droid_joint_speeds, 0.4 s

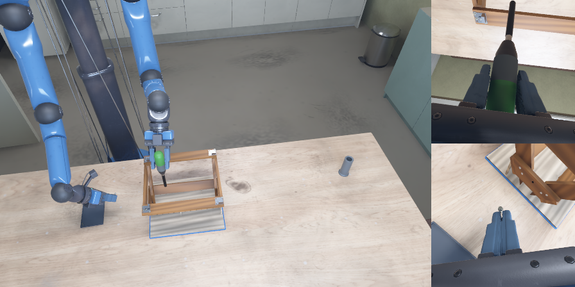R joints 9 26 47 39 -87 36, 545 -147 890, -8 65 -75, 81 49 34, 2. L joints -12 26 94 11 -83 -14, 677 51 1134, 54 -30 -79, 47 88 -2, 38. Torso joints 832. Base. Camera 1428 -93 2051, -60 29 -74, 46 89 -3

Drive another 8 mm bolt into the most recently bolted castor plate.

[0.02, 0.08, -0.19, 0.59, -0.04, 0.96, 1.00, -0.34, -0.17, 0.24, 0.09, -0.08, -0.12, 0.70, 0.000, 0.000, 0.000, 0.000]
